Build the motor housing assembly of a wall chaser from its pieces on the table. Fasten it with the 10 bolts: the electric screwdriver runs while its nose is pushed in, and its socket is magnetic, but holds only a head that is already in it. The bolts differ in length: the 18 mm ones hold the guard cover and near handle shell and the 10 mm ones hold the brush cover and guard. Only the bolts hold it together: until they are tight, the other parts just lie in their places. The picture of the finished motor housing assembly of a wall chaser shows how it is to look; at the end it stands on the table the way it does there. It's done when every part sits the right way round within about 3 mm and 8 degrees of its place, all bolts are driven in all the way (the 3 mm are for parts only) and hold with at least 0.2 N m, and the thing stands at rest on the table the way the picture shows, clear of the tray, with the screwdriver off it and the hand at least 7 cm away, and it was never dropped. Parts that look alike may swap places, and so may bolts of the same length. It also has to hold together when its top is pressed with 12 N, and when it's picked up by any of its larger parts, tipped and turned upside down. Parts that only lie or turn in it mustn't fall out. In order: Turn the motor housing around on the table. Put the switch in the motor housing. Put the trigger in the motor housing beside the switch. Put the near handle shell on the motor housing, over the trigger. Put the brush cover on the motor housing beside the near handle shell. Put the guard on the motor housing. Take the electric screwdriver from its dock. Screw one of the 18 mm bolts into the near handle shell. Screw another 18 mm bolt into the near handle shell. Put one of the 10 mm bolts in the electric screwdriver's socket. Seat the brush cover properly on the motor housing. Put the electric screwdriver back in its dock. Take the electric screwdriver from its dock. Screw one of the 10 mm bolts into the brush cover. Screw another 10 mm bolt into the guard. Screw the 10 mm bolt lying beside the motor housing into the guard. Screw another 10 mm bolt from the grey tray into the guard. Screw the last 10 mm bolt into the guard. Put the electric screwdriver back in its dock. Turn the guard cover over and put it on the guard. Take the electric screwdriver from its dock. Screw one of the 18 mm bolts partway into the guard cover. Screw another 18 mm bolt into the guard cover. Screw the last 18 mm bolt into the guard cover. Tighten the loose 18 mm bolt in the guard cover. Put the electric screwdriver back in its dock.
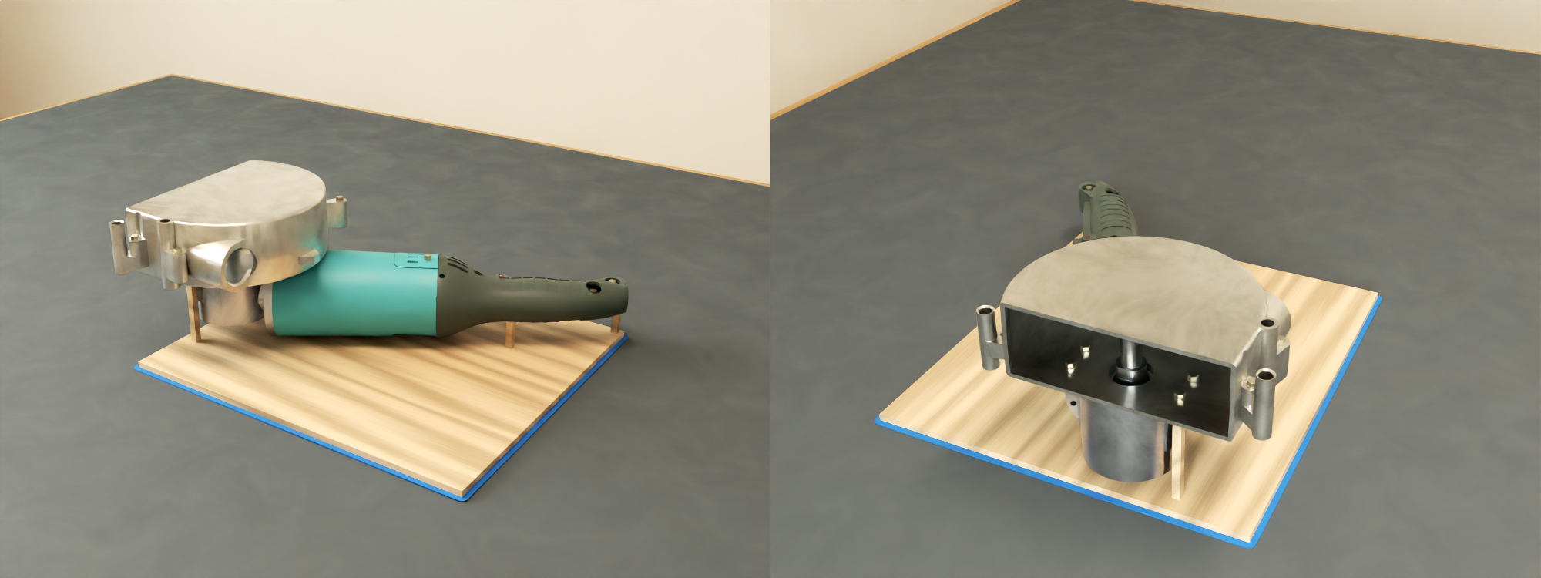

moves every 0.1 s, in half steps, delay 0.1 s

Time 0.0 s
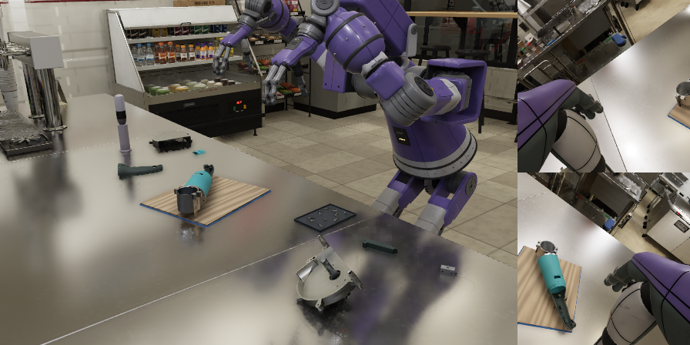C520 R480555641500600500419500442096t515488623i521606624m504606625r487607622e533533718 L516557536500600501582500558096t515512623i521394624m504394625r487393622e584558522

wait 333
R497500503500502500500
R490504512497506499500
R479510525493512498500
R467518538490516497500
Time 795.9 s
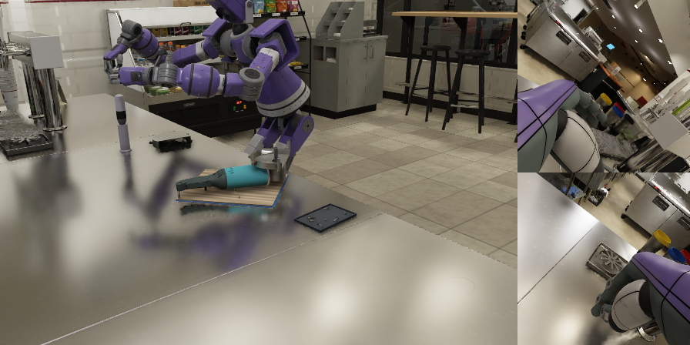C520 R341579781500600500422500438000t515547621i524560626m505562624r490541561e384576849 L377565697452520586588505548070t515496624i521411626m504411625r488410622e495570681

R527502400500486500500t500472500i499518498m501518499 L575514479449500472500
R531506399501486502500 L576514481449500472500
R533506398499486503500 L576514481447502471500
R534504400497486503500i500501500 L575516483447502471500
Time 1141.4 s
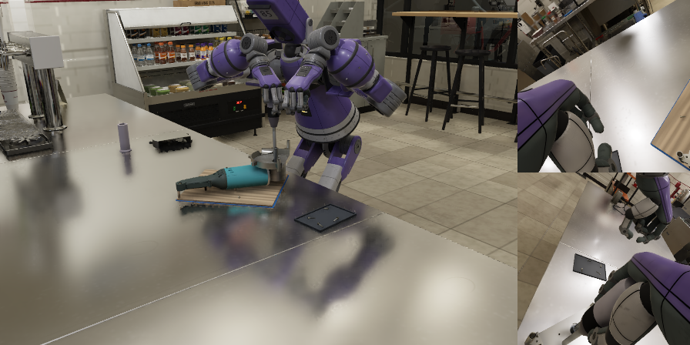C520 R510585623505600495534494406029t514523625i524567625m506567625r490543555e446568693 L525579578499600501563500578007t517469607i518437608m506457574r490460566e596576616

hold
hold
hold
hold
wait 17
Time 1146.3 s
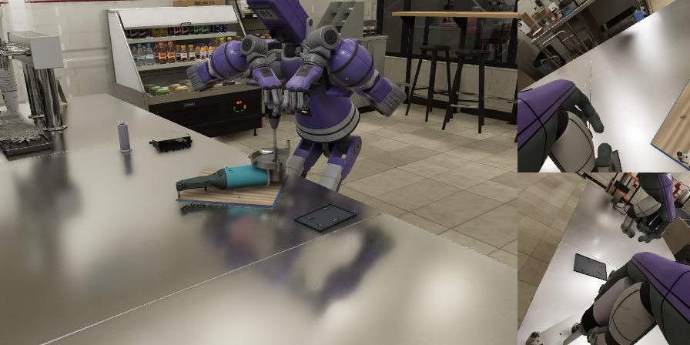C520 R510586623505600495534494406029t515523625i524567625m506567625r490543555e446569693 L525579578499600501563500578007t517469607i518437608m506457574r490460566e596576616

hold
R500510500
R500510500
hold
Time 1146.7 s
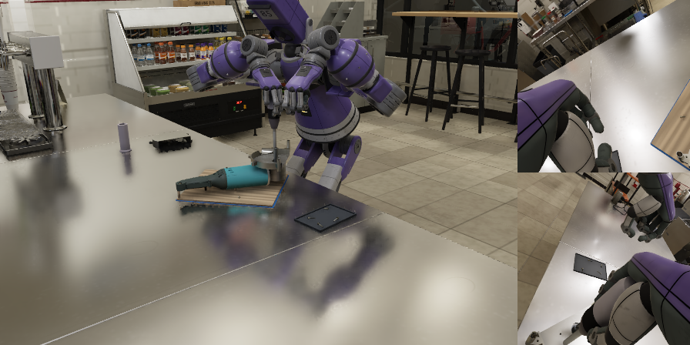C520 R510586623505600495534494406029t515523625i524567625m506567625r490543555e446569693 L525579578499600501563500578007t517469607i518437608m506457574r490460566e596576616

R498510501
R498512501
hold
R500510500
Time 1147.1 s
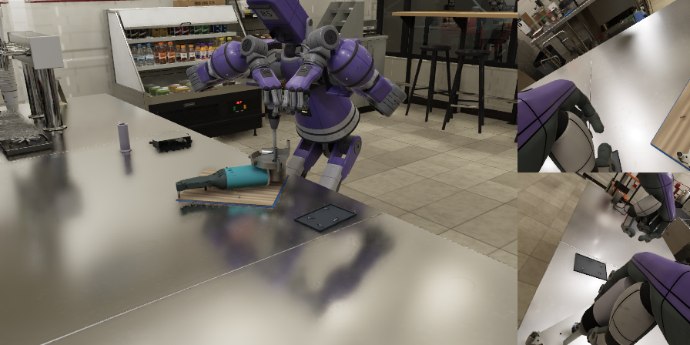C520 R510586623505600495534494406029t515523625i524567625m506567625r490543555e446569693 L525579578499600501563500578007t517469607i518437608m506457574r490460566e596576616

hold
hold
hold
R500512500
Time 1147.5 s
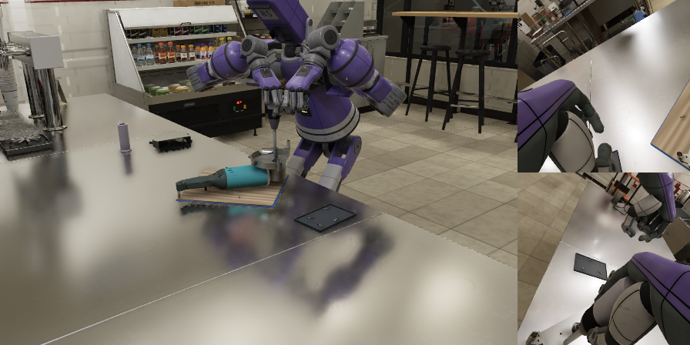C520 R510587623505600495534494406029t515523625i524567625m506567625r490543555e446569693 L525579578499600501563500578007t517469607i518437608m506457574r490460566e596576616

hold
hold
hold
hold
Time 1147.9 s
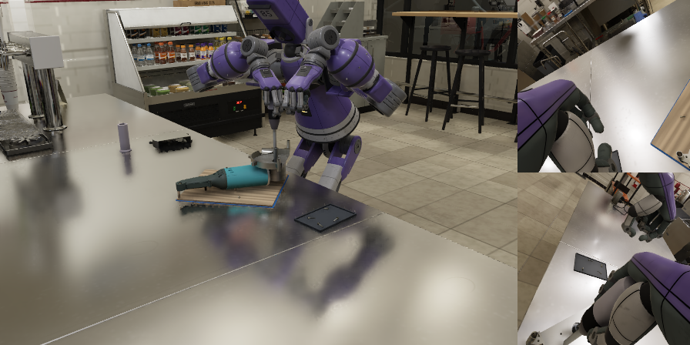C520 R510587623505600495534494406029t515523625i524567625m506567625r490543555e446569693 L525579578499600501563500578007t517469607i518437608m506457574r490460566e596576616

hold
hold
hold
hold
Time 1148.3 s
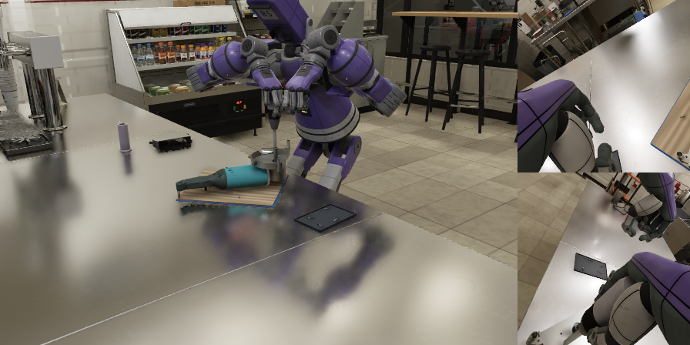C520 R510587623505600495534494406029t515523625i524567625m506567625r490543555e446569693 L525579578499600501563500578007t517469607i518437608m506457574r490460566e596576616

R498510501
hold
R497512499
hold
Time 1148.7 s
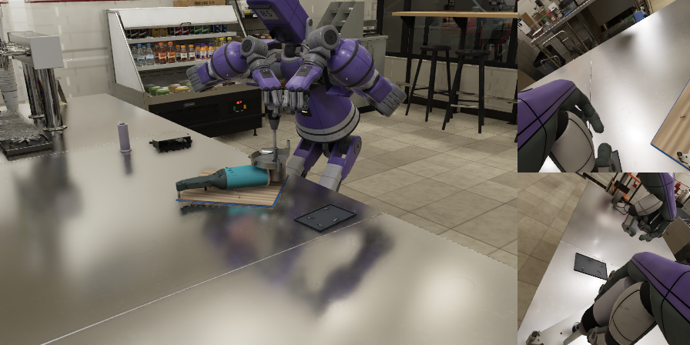C520 R510587623505600495535494406029t515523625i524567625m506567625r490543555e446570693 L525579578499600501563500578007t517469607i518437608m506457574r490460566e596576616

R500510500
R499498498500500500500t511530490m499486495
hold
hold
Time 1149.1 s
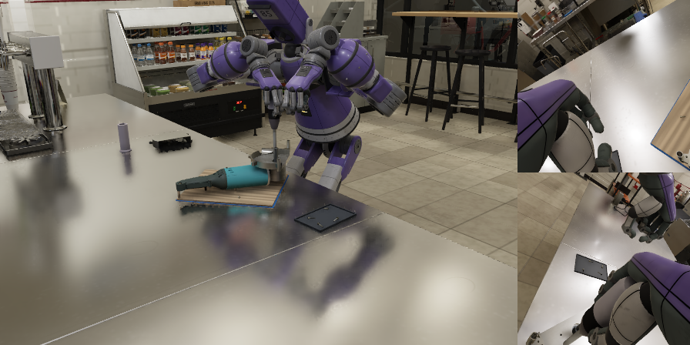C520 R510586623505600495535493407029t515523624i524567625m506567625r490543555e446569693 L525579578499600501563500578007t517469607i518437608m506457574r490460566e596576616

hold
Rt503530490
hold
hold
Rt502530490
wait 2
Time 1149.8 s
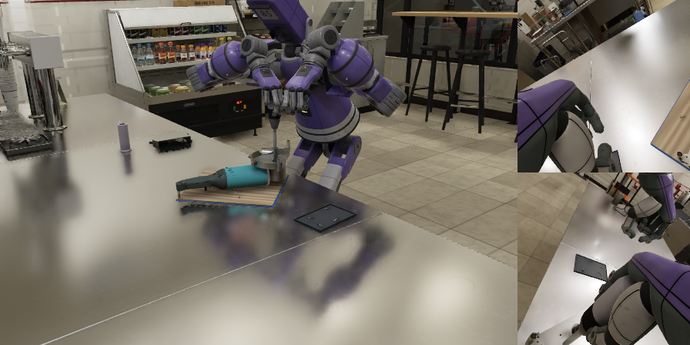C520 R510586623505600495535493407029t516523624i524567625m506567625r490543555e446569693 L525579578499600501563500578007t517469607i518437608m506457574r490460566e596576616

hold
hold
Rt502530490
hold
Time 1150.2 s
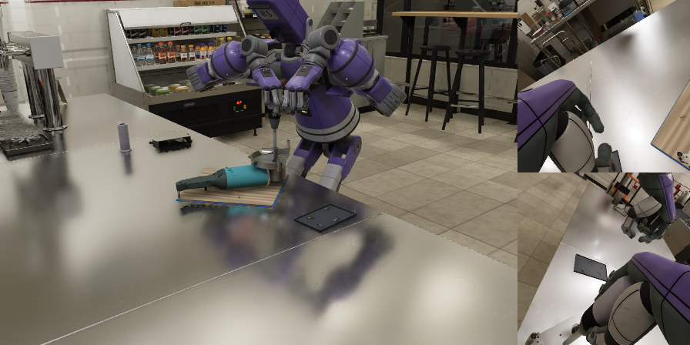C520 R510586623505600495535493407029t516523624i524567625m506567625r490543555e446569693 L525579578499600501563500578007t517469607i518437608m506457574r490460566e596576616

hold
hold
Rt501530490m500488496
hold
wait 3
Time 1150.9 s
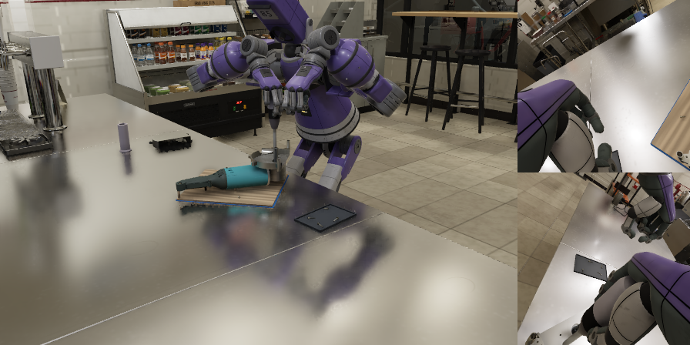C520 R510586623505600495535493407029t515523624i524567625m506568625r490543555e446569693 L525579578499600501563500578007t517469607i518437608m506457574r490460566e596576616

hold
R499498503
R499492503
R500488500
R500482500m500487495
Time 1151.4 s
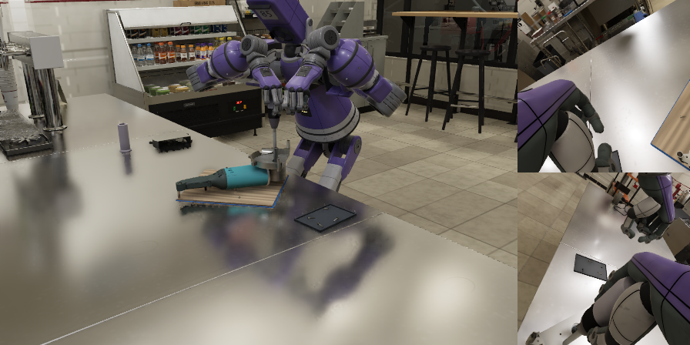C520 R510586623505600495535494407029t515523624i524567626m506568625r490543555e446569693 L525579578499600501563500578007t517469607i518437608m506457574r490460566e596576616

R500478500
R500482500
R499482498t503530490
R499482498
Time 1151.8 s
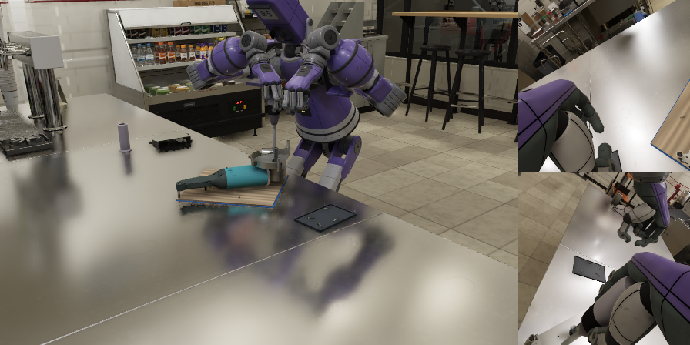C520 R510582623505600495535494407029t515523624i524567626m506568625r490543555e447567692 L525579578499600501563500578007t517469607i518437608m506457574r490460566e596576616

R500480500
R501480502
R500486500
R500494500
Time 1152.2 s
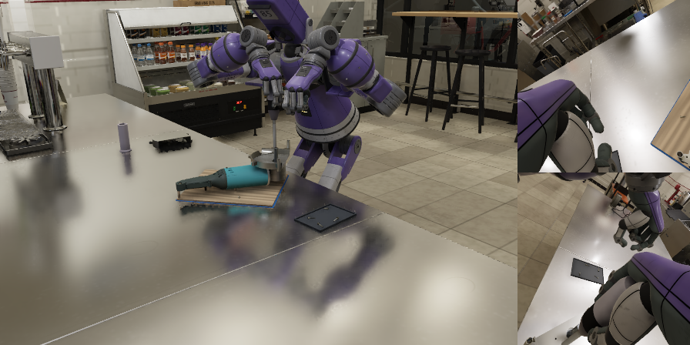C520 R510579623505600495535494407029t515523624i524567626m506568625r490543555e447565692 L525579578499600501563500578007t517469607i518437608m506457574r490460566e596576616

hold
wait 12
Rt504530490
hold
hold
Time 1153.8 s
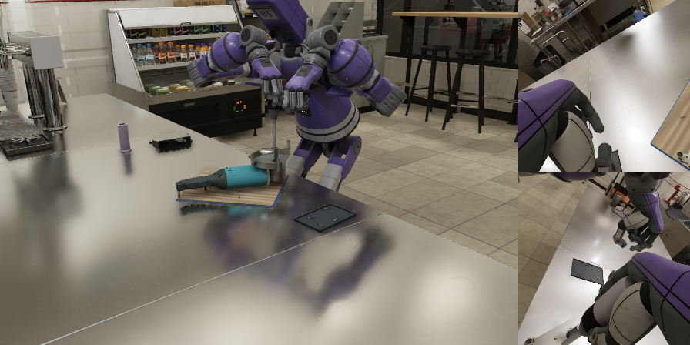C520 R510579623505600495535494407029t515523624i524567626m506568625r490543555e447565692 L525579578499600501563500578007t517469607i518437608m506457574r490460566e596576616

Rt503530490
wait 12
Rt502530490
hold
hold
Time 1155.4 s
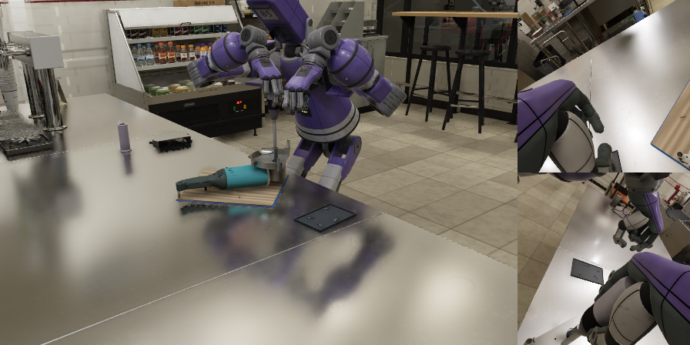C520 R510579623505600495535494407029t515523624i524567626m506568625r490543555e447565692 L525579578499600501563500578007t517469607i518437608m506457574r490460566e596576616

hold
hold
hold
hold
hold
hold
hold
Rt503530490
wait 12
Rm500486494
hold
hold
hold
hold
hold
hold
hold
hold
Rt504530490
hold
hold
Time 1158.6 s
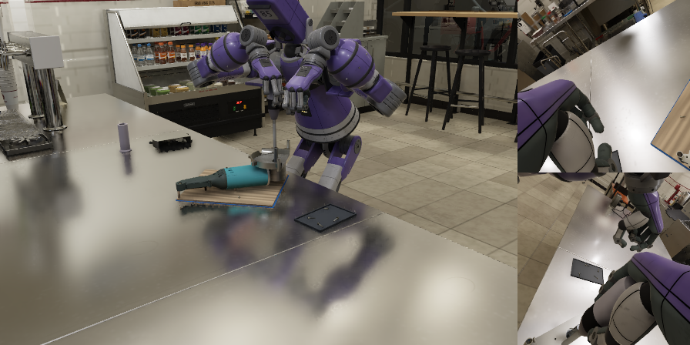C520 R510579623505600495535494407029t515523624i524567626m506568625r490543555e447565692 L525579578499600501563500578007t517469607i518437608m506457574r490460566e596576616

hold
Rt502530490m500487495
hold
R500494500
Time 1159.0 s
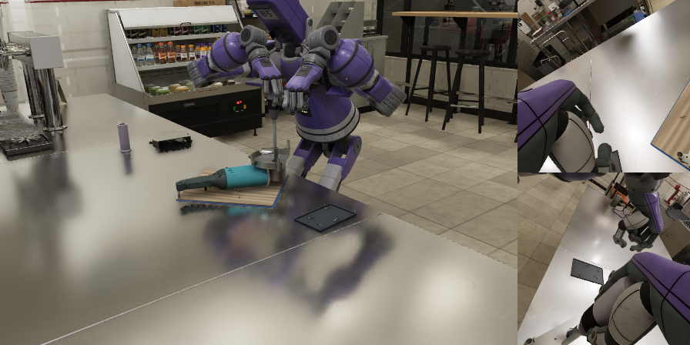C520 R510579623505600495535494407029t516523624i524567626m506567625r490543555e447565692 L525579578499600501563500578007t517469607i518437608m506457574r490460566e596576616

R500484500
R495470504
R484454510
R463456522
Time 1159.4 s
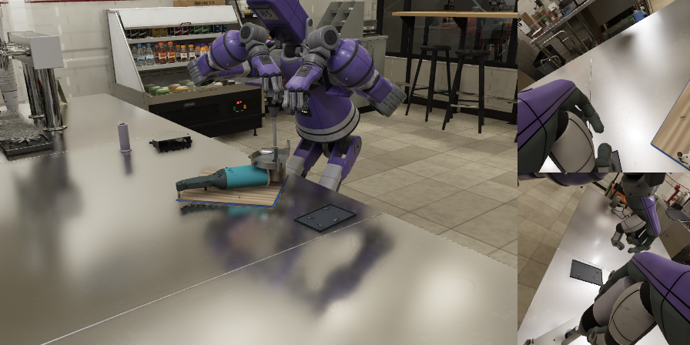C520 R510575623505600495535494407029t516523624i524567626m506568625r490543555e447563692 L525579578499600501563500578007t517469607i518437608m506457574r490460566e596576616

R437472538
R417490552
R412498556e442514568
R416504554
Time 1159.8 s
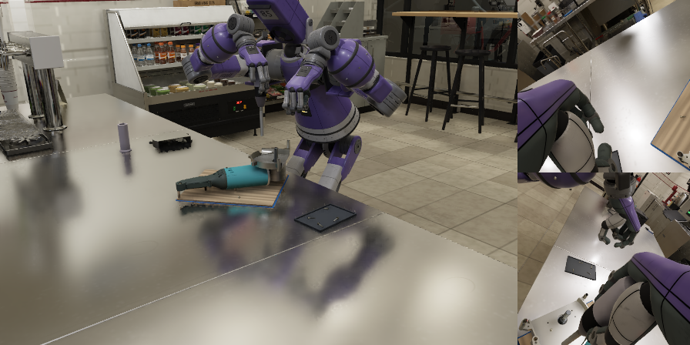C520 R495570632505600494535493407029t516523624i524567626m506568625r490543555e436563704 L525579578499600501563500578007t517469607i518437608m506457574r490460566e596576616

R426516548
R443530536
R473542519
R494536507
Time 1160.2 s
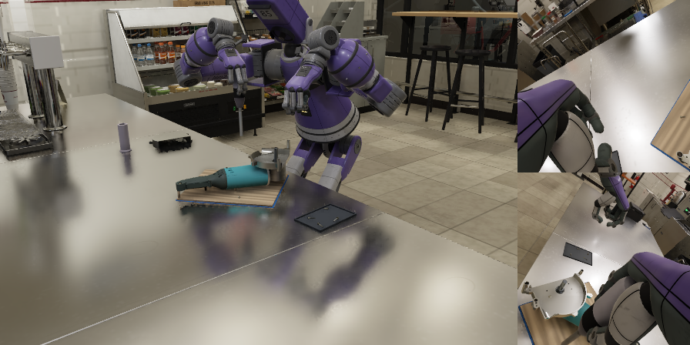C520 R481575641505600494535493407029t516523624i524567626m506568625r490543555e429570715 L525579578499600501563500578007t517469607i518437608m506457574r490460566e596576616

R502518499
hold
hold
hold
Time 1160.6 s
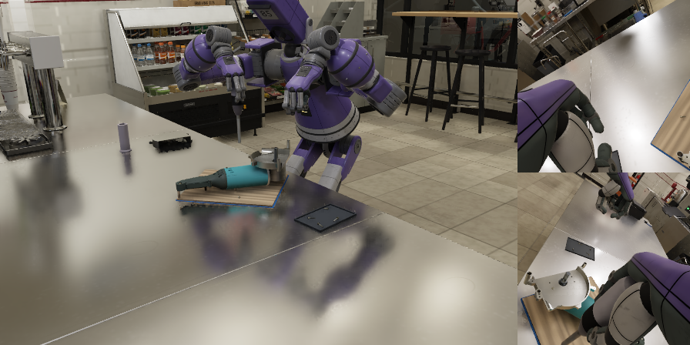C520 R481579641505600495535494407029t516523624i524567626m506568625r490543555e429571715 L525579578499600501563500578007t517469607i518437608m506457574r490460566e596576616

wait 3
B499497500
B498492500
B496486500
B494480500
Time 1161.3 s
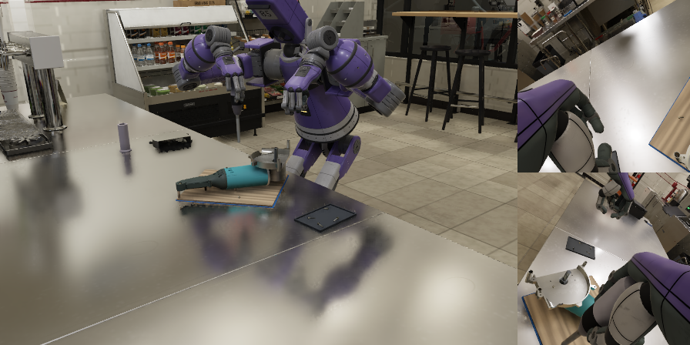C520 R479579644505600495535494407029t516523624i524567626m506568625r490543555e427571718 L523579580499600501563500578007t517469607i518437608m506457574r490460566e594576619

B493475499
B492471499
B491468499
B491466500
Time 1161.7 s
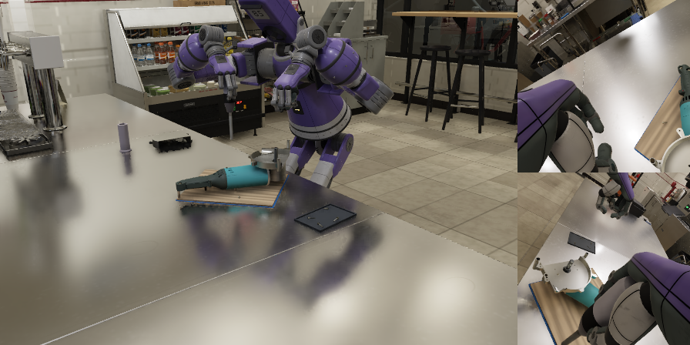C520 R471579655505600495535494406029t516523624i524567626m506568625r490543555e420571729 L515579591499600501563500577007t517469607i518437608m506457574r490460566e587576629

B490464500
B490465500
Rt501530491 B490466499
B491468499
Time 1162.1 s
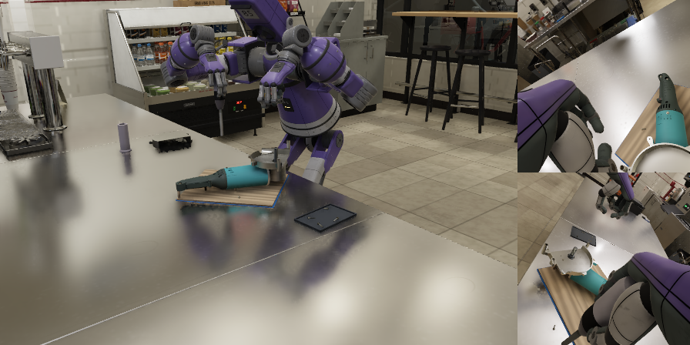C520 R462578668505600495535493406029t515523624i524567626m506568625r490543555e411571742 L506579604500600501563500577007t517469607i518437608m506457574r490460566e577576642

Rt502530490 B492471499
Ri498484495 B493474500
B494479500
B496484500
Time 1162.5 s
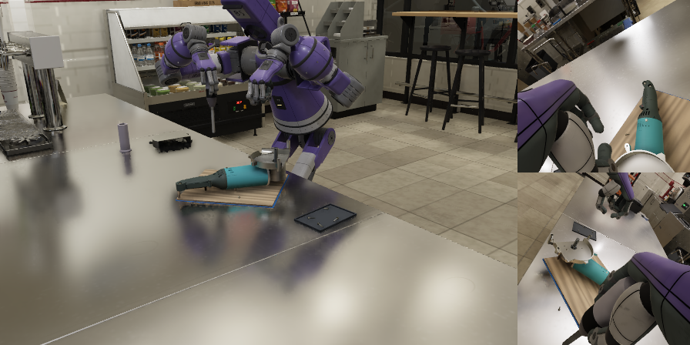C520 R455578677505600495535493406029t514523624i524567626m506568625r490543555e405571750 L499579613500600501563500577007t517469607i518437608m506457574r490460566e571576650

Rt504530490 B497490500
hold
hold
hold
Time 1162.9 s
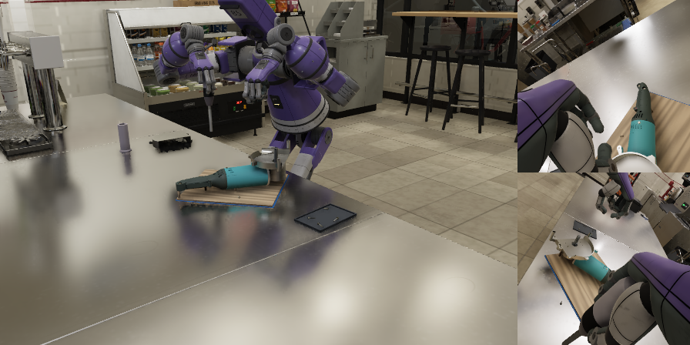C520 R453578680505600495535493406029t515523625i524567626m507568625r490543555e402571754 L497579616500600501563500577007t517469607i518437608m506457574r490460566e569576654

hold
hold
hold
hold
